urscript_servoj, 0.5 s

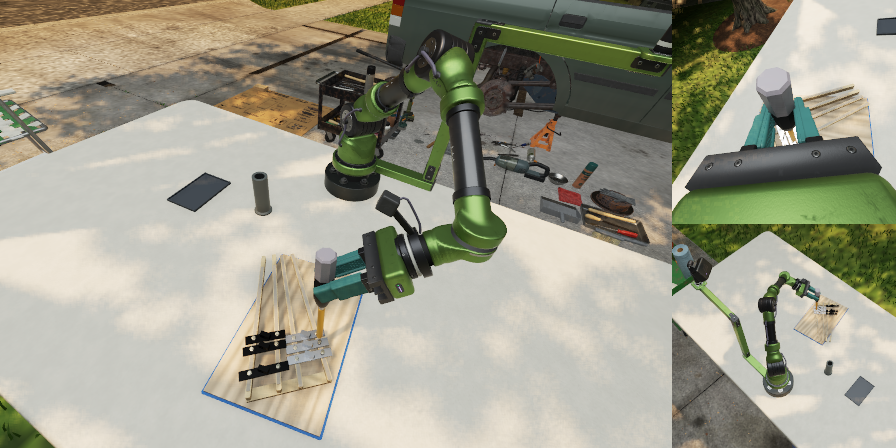R joints -56 44 -24 79 -71 88 -86, 484 165 188, 44 -74 -50, -88 -47 -8, 29. Camera 721 275 562, -66 -29 -69, -47 88 8
servoj([-0.9706, 0.7593, -0.4238, 1.3853, -1.2369, 1.5327, -1.5044])
rq_move(175)

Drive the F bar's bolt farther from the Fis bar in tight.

servoj([-0.9806, 0.7656, -0.4235, 1.3984, -1.2442, 1.5198, -1.4589])
rq_move(254)
